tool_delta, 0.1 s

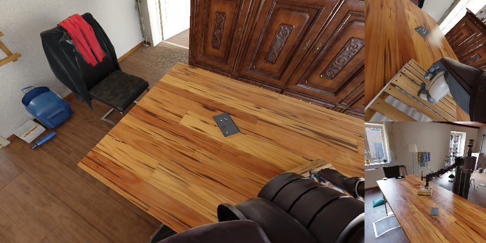R 515 642 177, -3 100 -3, -32 2 95, 6, tips 15 26 90, 15 52 92, 6 37 62, -8 34 56, -18 33 50. Base. Head -24 53. Camera 734, 0 80 60, 100 0 0

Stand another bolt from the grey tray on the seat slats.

R502500496500501504520t498484504i497519504m500500500l501500500 B500500500
